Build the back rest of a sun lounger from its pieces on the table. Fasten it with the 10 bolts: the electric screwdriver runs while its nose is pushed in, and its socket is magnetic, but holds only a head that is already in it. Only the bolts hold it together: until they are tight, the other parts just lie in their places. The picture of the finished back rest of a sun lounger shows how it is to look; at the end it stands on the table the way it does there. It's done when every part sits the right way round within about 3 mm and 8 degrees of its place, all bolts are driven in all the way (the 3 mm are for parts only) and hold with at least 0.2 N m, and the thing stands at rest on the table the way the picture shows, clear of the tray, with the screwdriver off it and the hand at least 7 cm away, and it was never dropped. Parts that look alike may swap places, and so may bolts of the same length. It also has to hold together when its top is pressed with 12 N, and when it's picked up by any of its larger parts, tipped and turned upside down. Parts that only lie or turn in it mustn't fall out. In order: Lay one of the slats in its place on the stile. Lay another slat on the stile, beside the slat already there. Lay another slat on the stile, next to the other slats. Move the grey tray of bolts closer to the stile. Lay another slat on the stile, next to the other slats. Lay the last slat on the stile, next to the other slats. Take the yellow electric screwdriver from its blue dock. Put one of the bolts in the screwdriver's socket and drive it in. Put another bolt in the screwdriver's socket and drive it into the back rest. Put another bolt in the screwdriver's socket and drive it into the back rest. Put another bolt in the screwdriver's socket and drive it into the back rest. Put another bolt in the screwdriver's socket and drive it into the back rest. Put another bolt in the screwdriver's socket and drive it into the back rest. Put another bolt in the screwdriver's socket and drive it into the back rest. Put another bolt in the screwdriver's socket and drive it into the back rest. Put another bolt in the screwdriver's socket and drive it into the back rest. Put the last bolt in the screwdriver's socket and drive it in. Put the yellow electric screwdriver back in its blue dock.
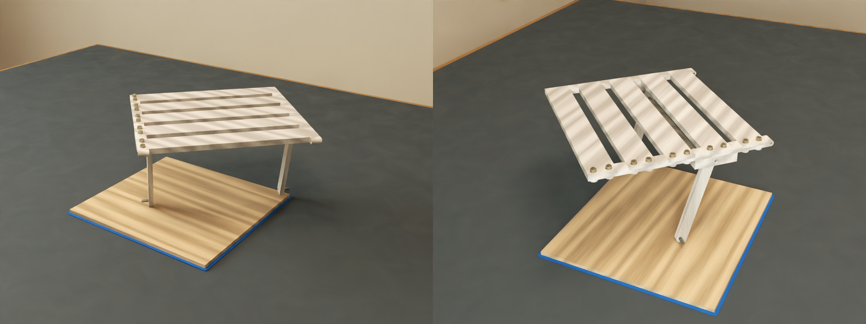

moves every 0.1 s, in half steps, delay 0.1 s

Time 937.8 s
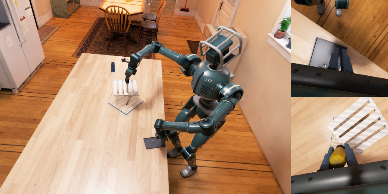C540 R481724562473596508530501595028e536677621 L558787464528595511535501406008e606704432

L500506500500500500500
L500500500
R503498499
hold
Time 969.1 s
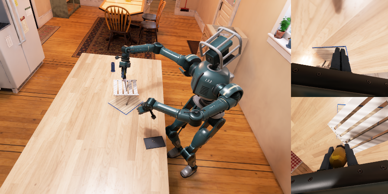C540 R474725574495594466534534588028e540684632 L513759508477587544412500453002e593705449

R540460429497496501500
R548472415
R552484410498498499500e490484480
R552492408498496499500
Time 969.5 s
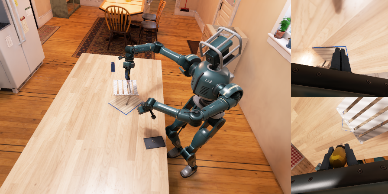C540 R485718556495594465532535588028e539680628 L513759508477587544412500453002e593705449

R550502408
R549512411496498501500
R548522413496498501500
R543528422498496499500
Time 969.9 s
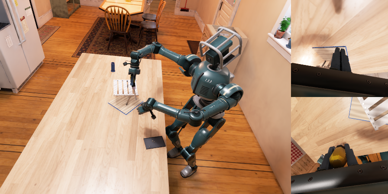C540 R495719539495593463530536588028e536679623 L513759508477587544412500453002e593705449

R534534436498496499500e484500467
R525536454
R514526473
R506516489
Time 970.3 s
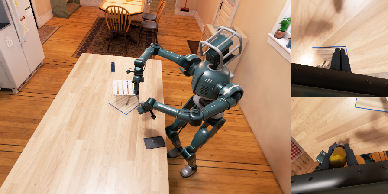C540 R502727526496593463528537588028e533679616 L514759508477587544412500453002e593704449

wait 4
R500498500
hold
hold
hold
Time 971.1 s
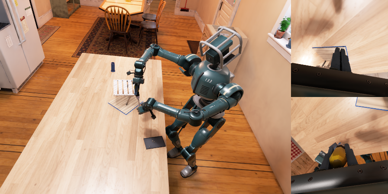C540 R502728525496593462529537588028e533680615 L514759508477587544412500453002e593704449

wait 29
L499496502
L498492506503502499500
L495490507
L496490505
L499490504
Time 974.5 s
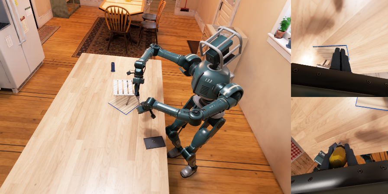C540 R502728525496593462529537588028e533680615 L513758508478587545412501453002e592704450

L499492504
L499494504499496502500
L499494504498490506500
L499496502497486509500
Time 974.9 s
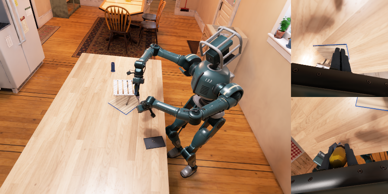C540 R502728525496593462528537588028e533680615 L513756509477587544412501452002e592703450

L501496503496482511500
L502498501497484508500
hold
hold
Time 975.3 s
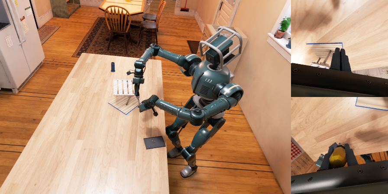C540 R502728525497593462528537588028e533680615 L513756510466586538419493442002e593701447

hold
hold
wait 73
L500498500500500500514
L500498500500500500510
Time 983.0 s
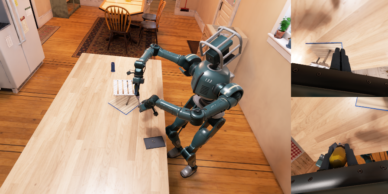C540 R502728525497593462528537588028e533680615 L513756510466586538419494442002e593701447

hold
hold
hold
R499494502 L504500495
R498488506 L509496486498500499500
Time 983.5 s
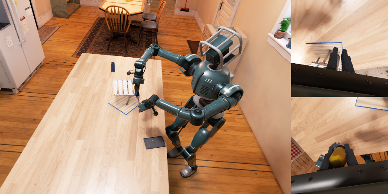C540 R502728525497593462528537588028e533680615 L513755509466586538419494442012e594701447

R493480512501500503500 L520492467495498496500
R491472520505500504500 L531492450493494491500
R486470533511500506500 L538500431490492486500
R482470544516500510500 L539510414487492483500
